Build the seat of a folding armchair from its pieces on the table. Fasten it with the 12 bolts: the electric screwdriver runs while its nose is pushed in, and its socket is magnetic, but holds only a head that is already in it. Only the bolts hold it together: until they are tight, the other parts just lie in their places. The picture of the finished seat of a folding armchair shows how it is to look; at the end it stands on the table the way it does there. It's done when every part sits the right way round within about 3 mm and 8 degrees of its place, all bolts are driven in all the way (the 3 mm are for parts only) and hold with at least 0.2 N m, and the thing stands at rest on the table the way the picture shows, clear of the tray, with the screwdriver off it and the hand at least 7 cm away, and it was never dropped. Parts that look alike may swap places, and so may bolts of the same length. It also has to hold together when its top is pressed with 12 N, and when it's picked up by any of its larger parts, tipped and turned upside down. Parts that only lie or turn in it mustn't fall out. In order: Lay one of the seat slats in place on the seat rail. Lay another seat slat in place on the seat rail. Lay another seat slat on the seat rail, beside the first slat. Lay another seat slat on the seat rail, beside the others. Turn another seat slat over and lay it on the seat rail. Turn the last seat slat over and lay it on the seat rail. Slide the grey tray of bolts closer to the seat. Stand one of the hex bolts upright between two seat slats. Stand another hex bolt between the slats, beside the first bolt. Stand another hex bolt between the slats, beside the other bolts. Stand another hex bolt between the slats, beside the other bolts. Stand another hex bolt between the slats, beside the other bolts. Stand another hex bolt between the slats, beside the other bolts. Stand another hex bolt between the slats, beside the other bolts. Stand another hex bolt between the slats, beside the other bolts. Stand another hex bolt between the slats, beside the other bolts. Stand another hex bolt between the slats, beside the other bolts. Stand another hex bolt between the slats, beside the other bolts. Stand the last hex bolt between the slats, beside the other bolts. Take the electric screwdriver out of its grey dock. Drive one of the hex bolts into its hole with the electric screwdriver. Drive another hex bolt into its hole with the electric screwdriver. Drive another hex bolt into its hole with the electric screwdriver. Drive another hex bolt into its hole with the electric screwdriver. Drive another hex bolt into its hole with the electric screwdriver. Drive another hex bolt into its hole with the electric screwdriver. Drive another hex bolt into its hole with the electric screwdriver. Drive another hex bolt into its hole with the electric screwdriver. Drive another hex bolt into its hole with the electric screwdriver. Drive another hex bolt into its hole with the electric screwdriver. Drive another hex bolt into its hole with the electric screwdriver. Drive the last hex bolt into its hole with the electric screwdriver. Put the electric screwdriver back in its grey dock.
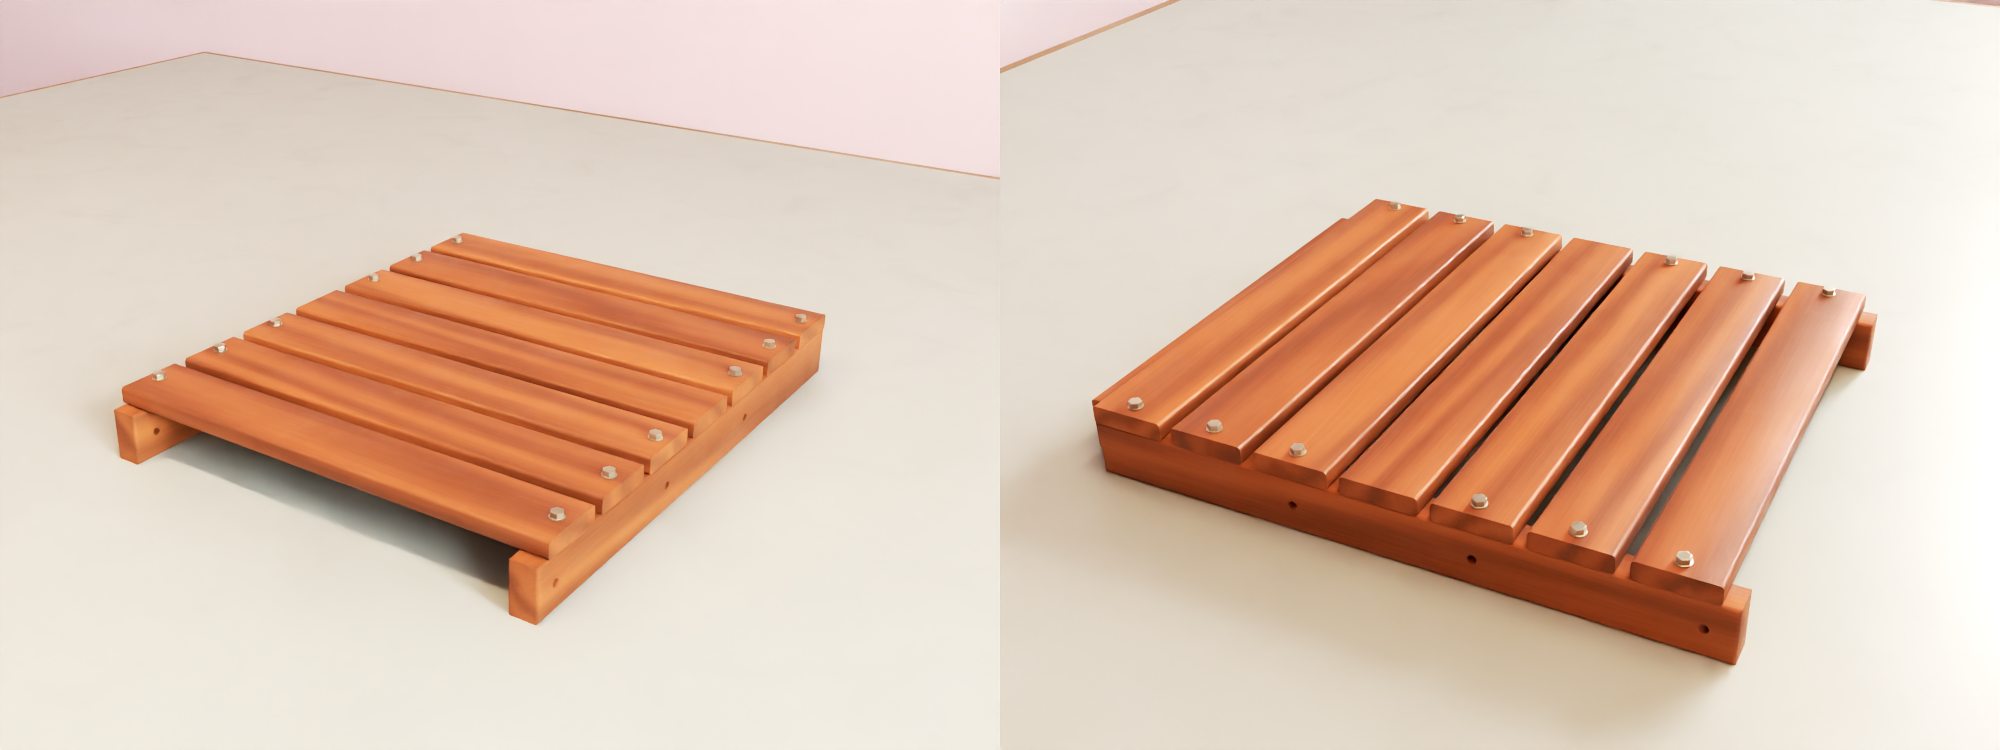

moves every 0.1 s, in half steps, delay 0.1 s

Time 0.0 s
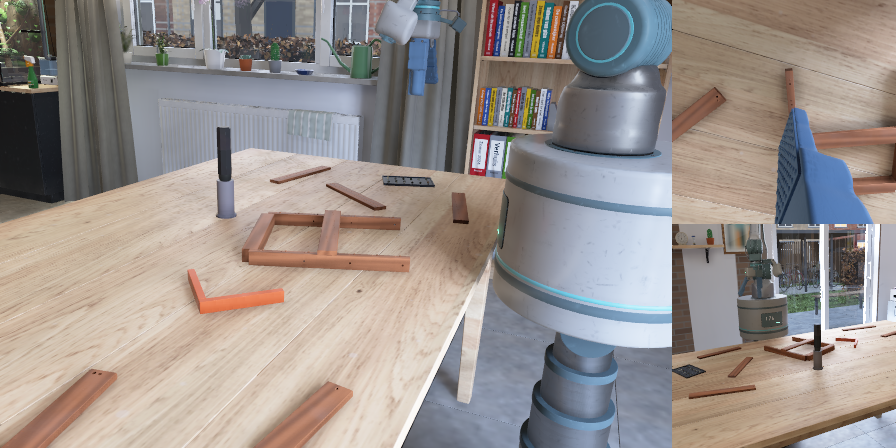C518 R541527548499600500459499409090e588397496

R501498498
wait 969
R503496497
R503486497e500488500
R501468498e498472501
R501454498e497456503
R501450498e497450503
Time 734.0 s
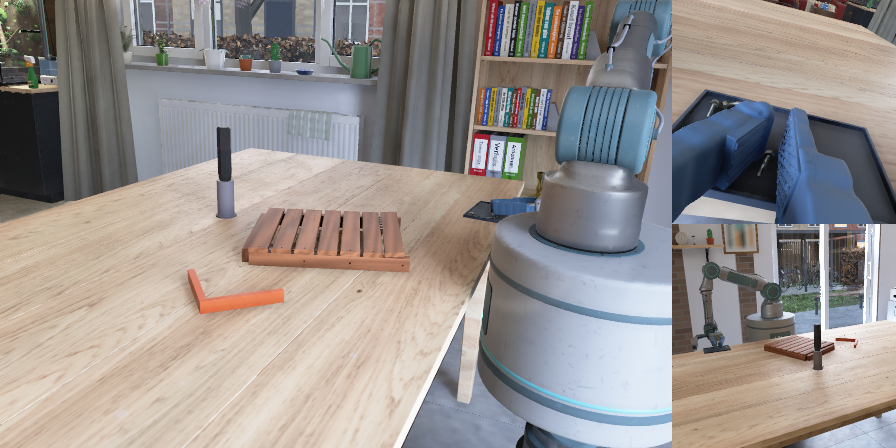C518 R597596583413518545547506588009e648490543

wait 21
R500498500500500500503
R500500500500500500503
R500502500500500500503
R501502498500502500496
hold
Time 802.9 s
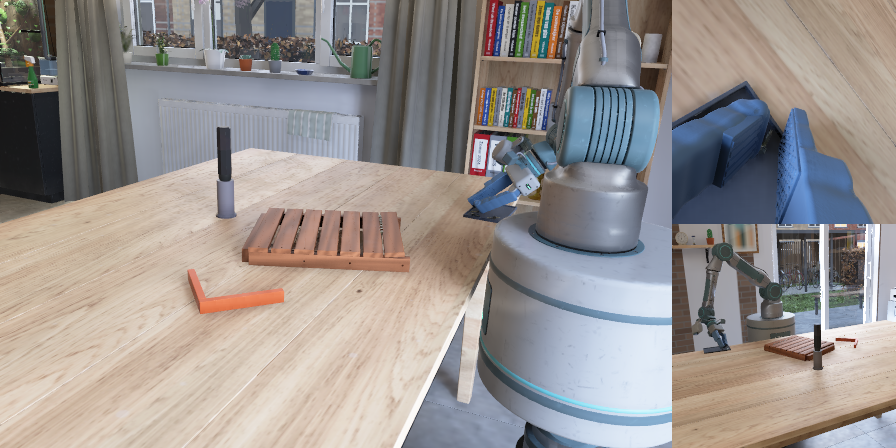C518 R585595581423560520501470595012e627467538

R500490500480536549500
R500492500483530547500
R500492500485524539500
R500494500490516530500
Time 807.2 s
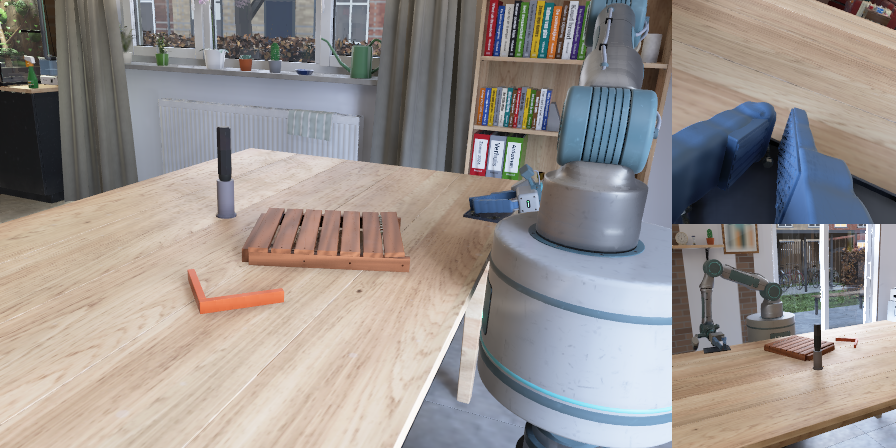C518 R585595583407525527527499596008e637487547

hold
hold
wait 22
R502498499
R503500497
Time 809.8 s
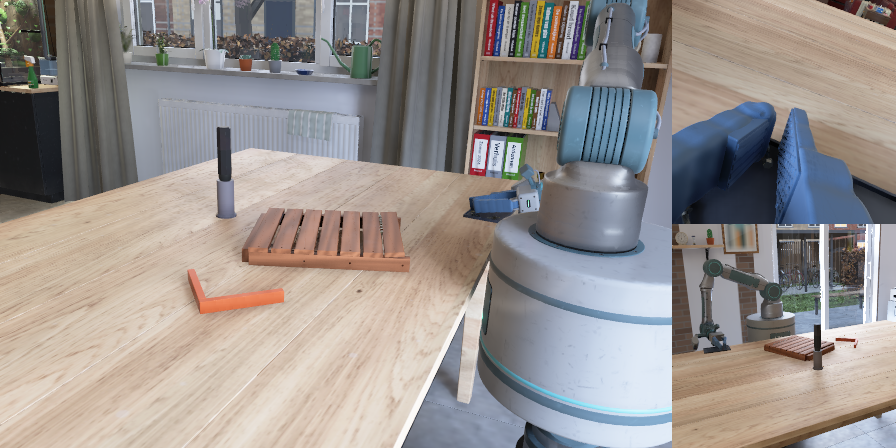C518 R585595583407525527528499596008e637486546

R501504496
R499508496
R501506498
R501498498
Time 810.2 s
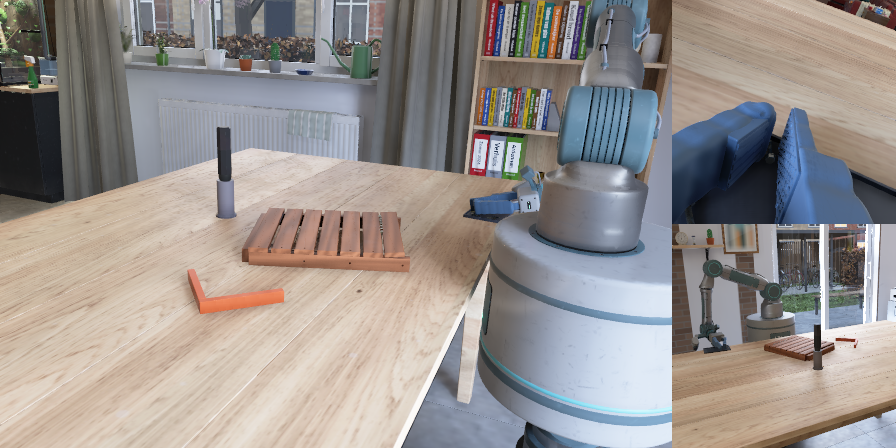C518 R585596582407524527528499596008e638487547

hold
hold
hold
hold
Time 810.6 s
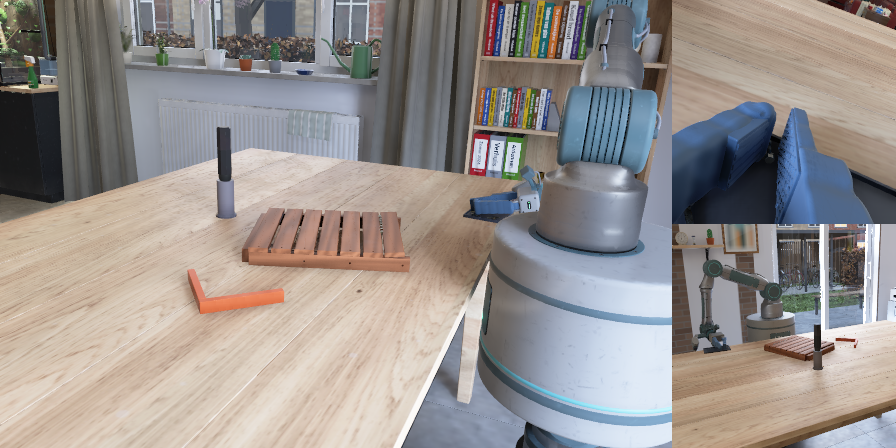C518 R585596583407525527528499596008e638487547

hold
hold
hold
hold
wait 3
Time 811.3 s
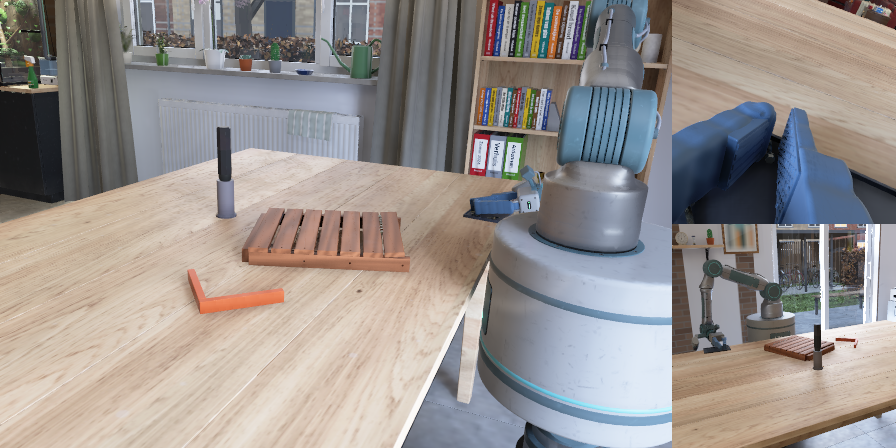C518 R585596583407525527528499596008e638487546

hold
hold
hold
hold
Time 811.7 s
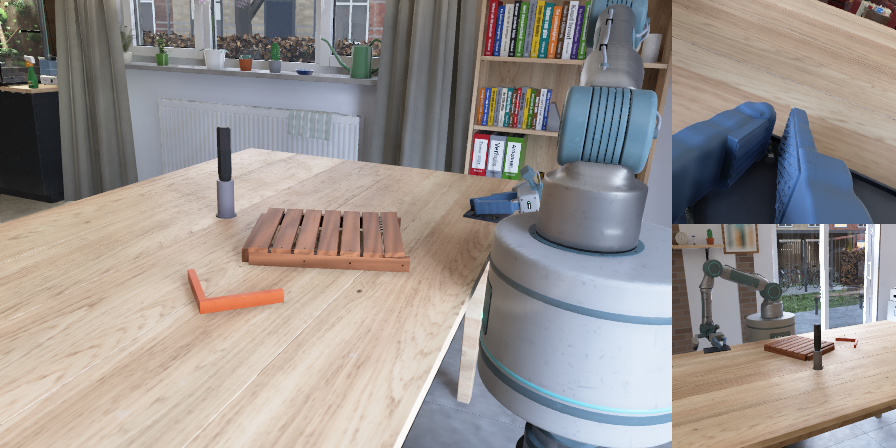C518 R585596583407525527528499596008e638487546

hold
hold
hold
hold
hold
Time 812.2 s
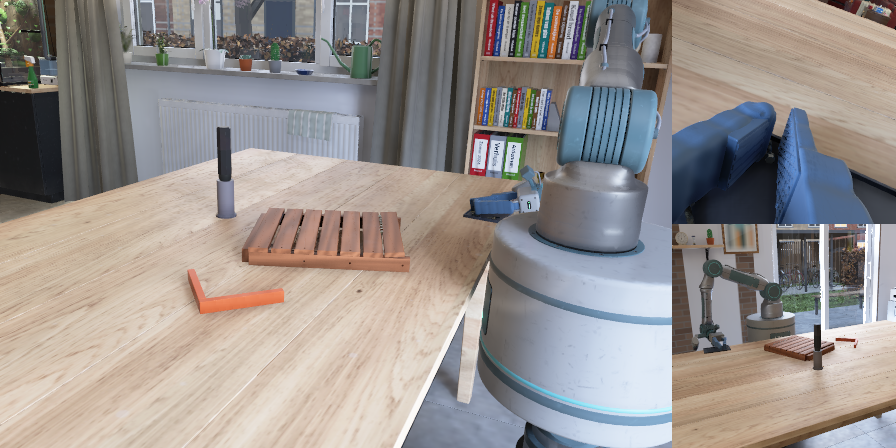C518 R585596583407525527528499596008e638487546

hold
hold
hold
R499498498500500500503
R498500499500500500503
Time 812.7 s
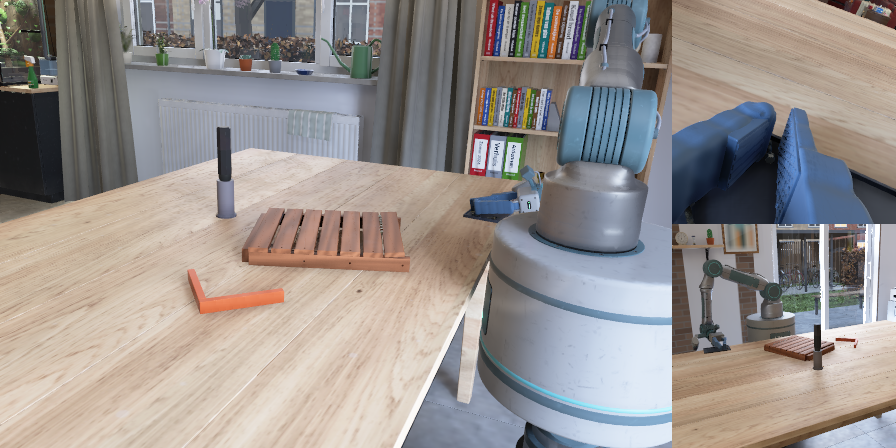C518 R585596582407525527528499596011e637487546

R498502499500500500496
hold
hold
hold
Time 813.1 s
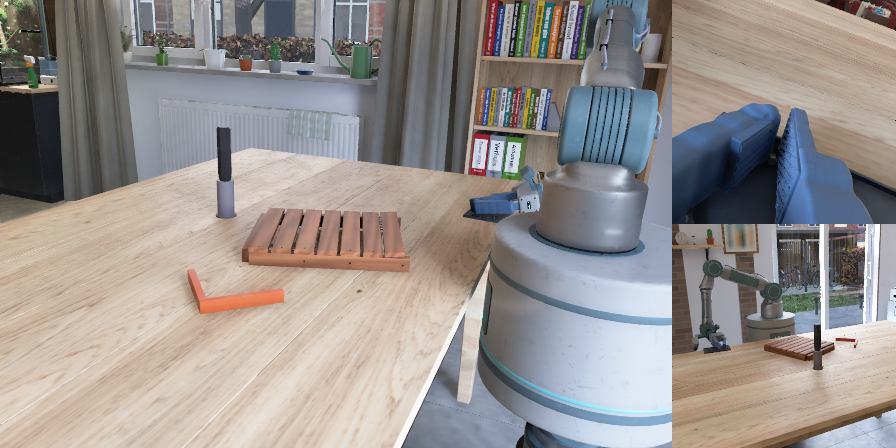C518 R585596582407524527528499596005e637487547

hold
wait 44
R500500500
R500494500
R499484498
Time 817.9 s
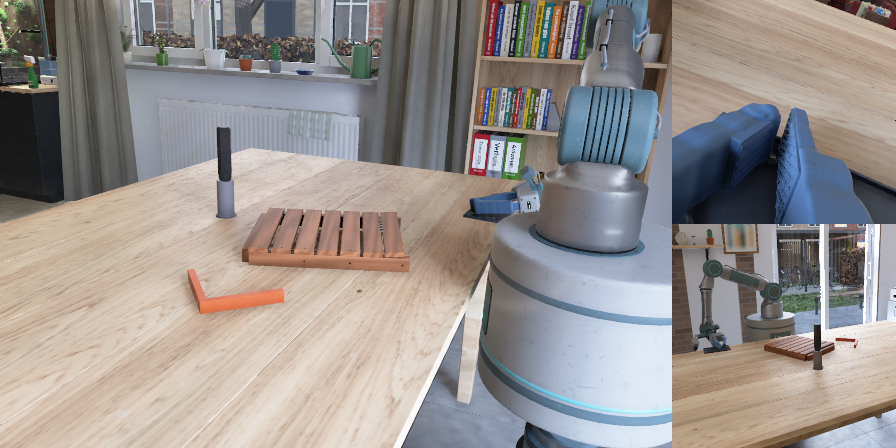C518 R585595583407525527528499596005e637487547

R497464495500498500500
R496450493501496498500
R488448482501490496500
R475452468502482494500
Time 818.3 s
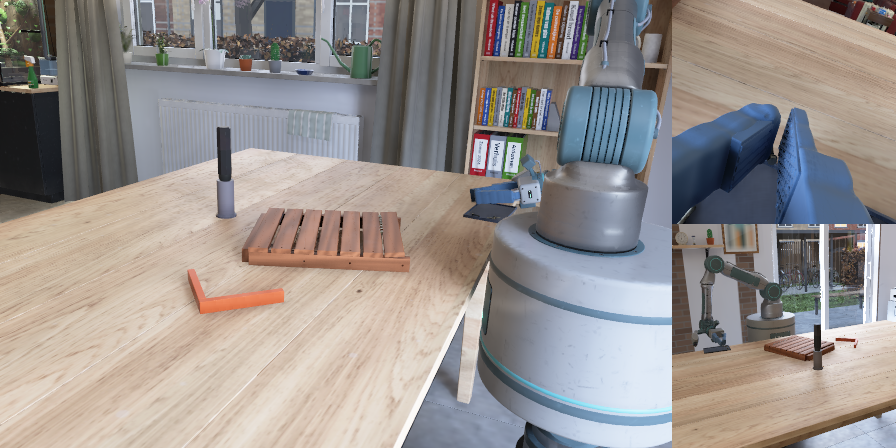C518 R583587581406526524524499597005e635478543

R459464452503472490500
R443476437503462488500
R434488424504452487500
R428496414504446487500
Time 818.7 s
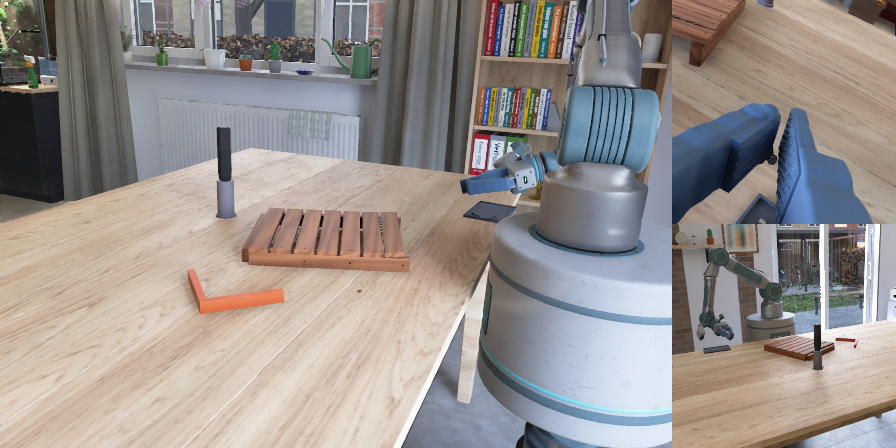C518 R572581568406534499497495600005e624469540

R427498410504444487500
R427496410503444488500
R433496413501446490500
R434498416500446492500
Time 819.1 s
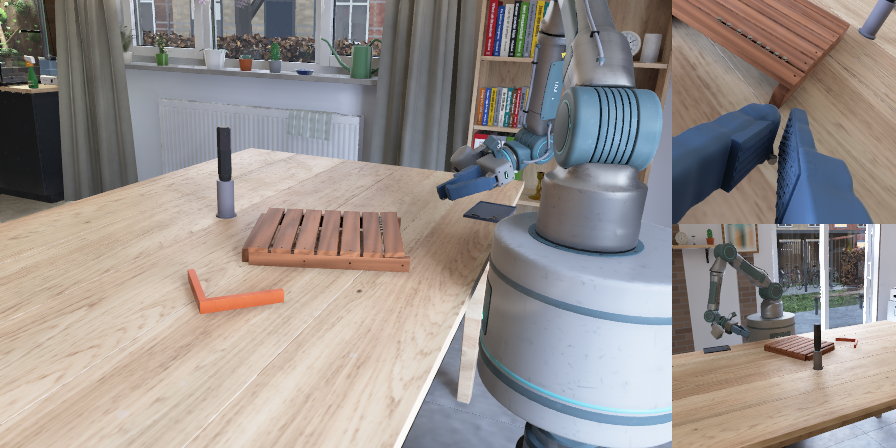C518 R556581549417543463457496590005e607465540

R434496416499446496500
R430494414499444498500
R433494413499444498500
R435496412496444499500
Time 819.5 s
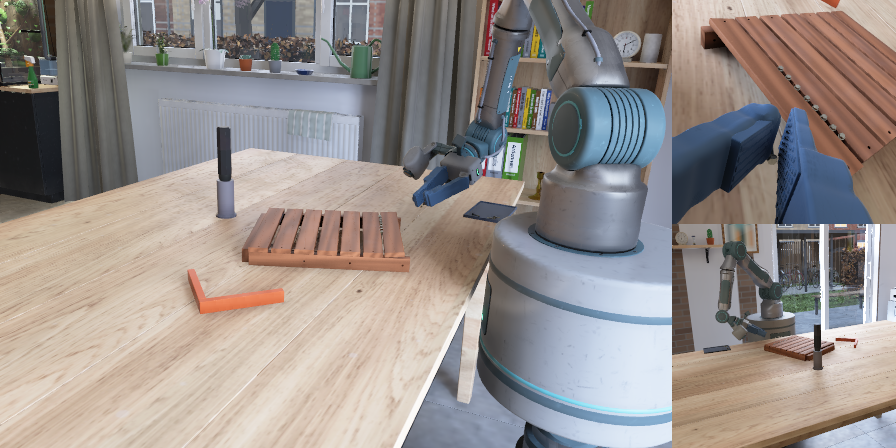C518 R541581531441545433424498565005e586464538

R436496414494446500500
R437498418491448502500
R446504431493456502500
R458510449493466502500
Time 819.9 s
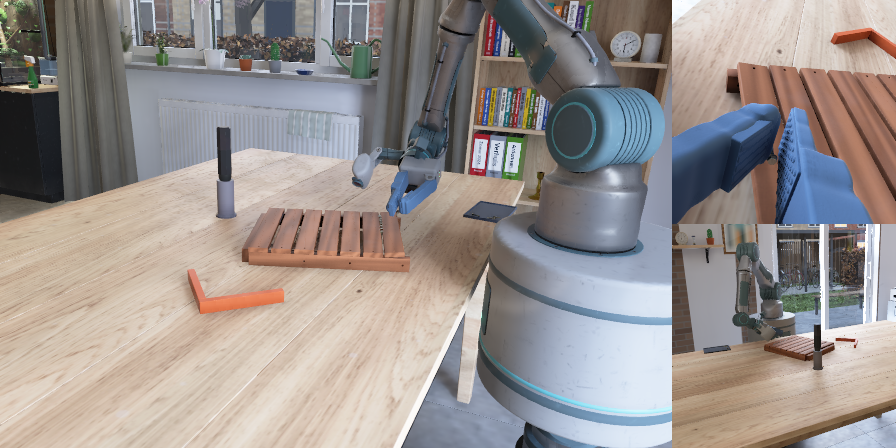C518 R527581514472541413405500531005e564469534

R473512463493476502500
R482514474495484503500
R492514485
R498510491
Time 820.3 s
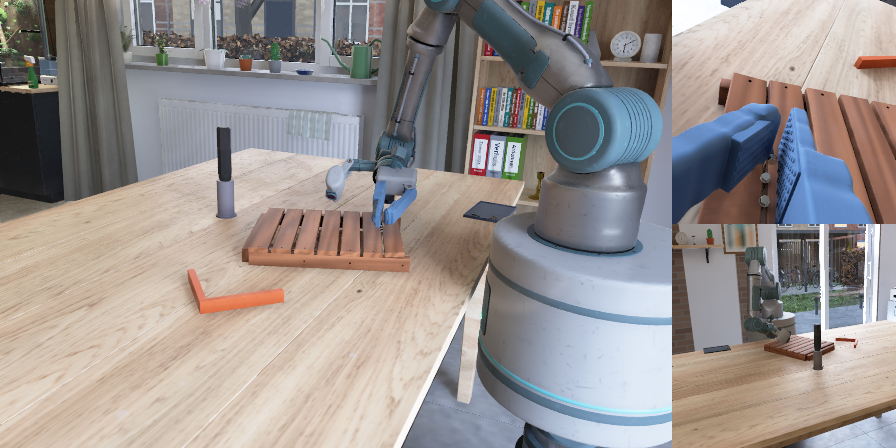C518 R522585508483537409402500518005e555474534

R501504496
hold
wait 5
R502498499
hold
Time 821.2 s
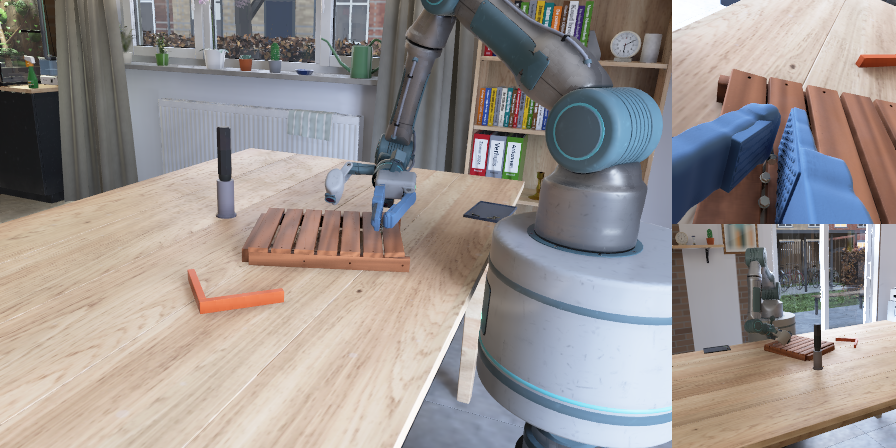C518 R522585508483537409402500519005e555475534

R501498498
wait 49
R501500496
R502504494
R504508495500498500500
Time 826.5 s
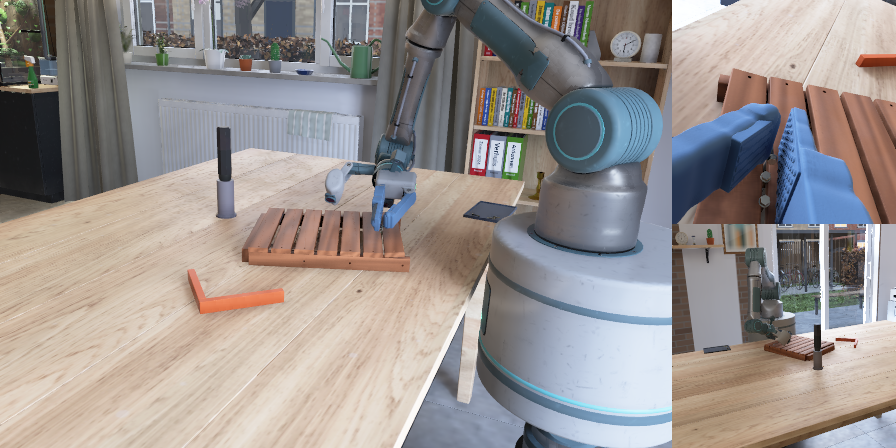C518 R522586508483537409402500519005e554475534

R503506497
R501502496
R501500496
R501500498502500501503
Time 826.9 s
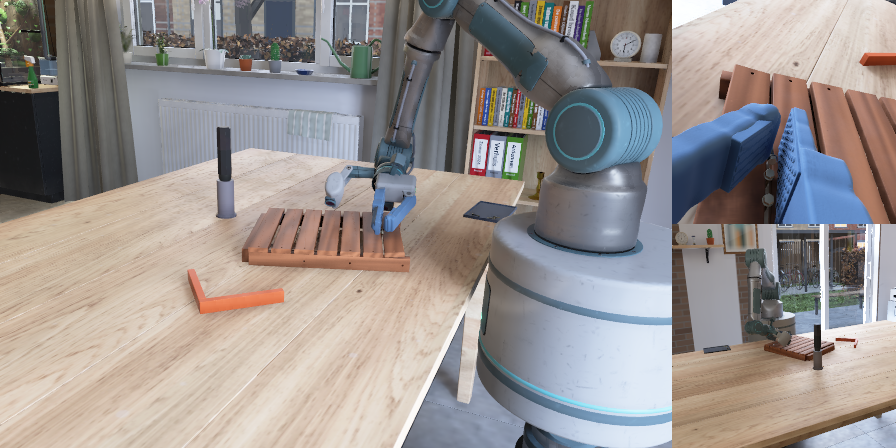C518 R523587507484537409402500518005e554476534

hold
R502496499
R501492496
R501488496
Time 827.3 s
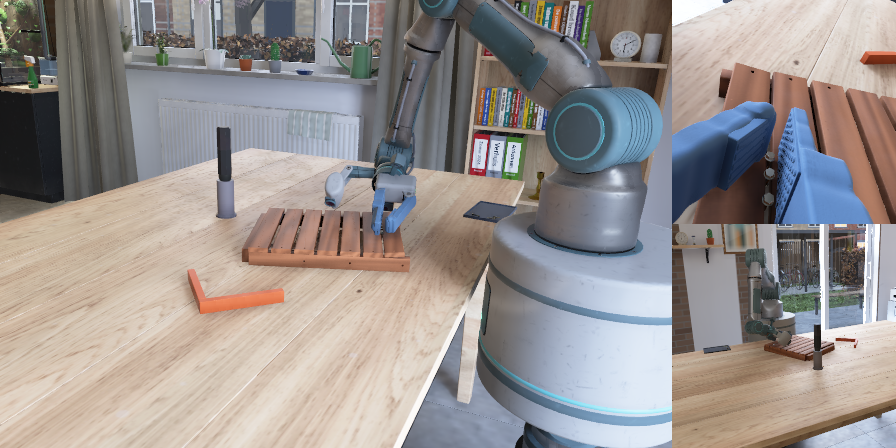C518 R523587507483538409402499518008e554475534

R501488498
R501490498500500500514
hold
hold
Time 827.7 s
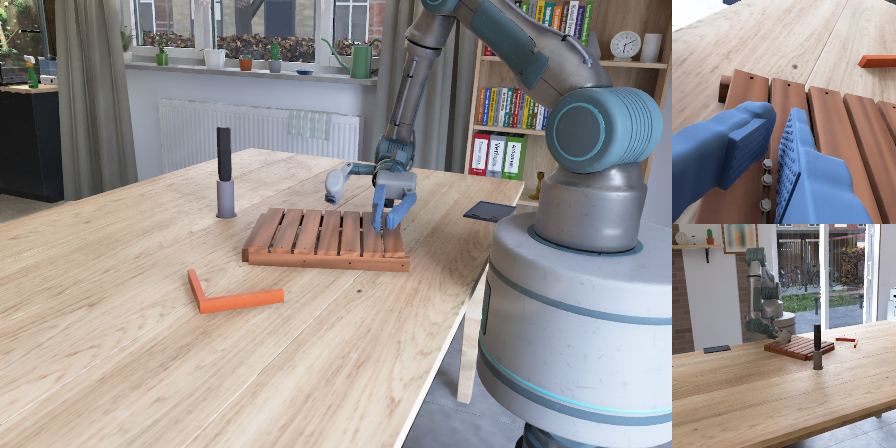C518 R523585507483538409402499518008e554474533

hold
hold
hold
hold
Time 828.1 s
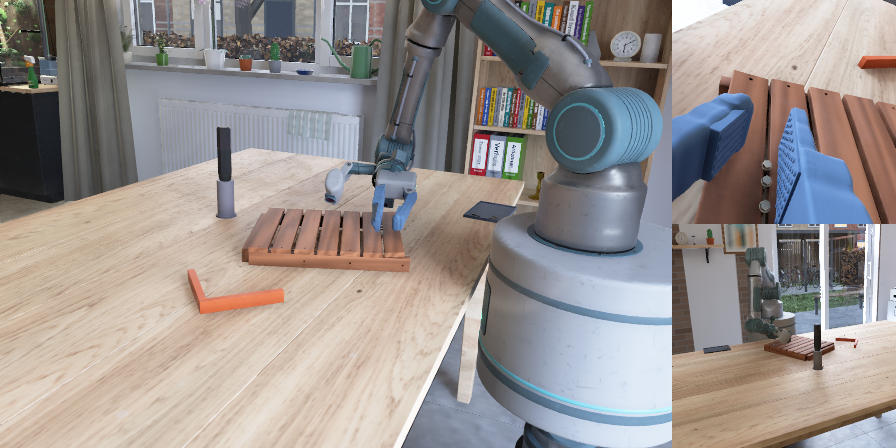C518 R523585507483538409402500518022e554474533

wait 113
R502496499
R502490499
R504482501500502500500
R512476508502506499500
R524474517503510497487
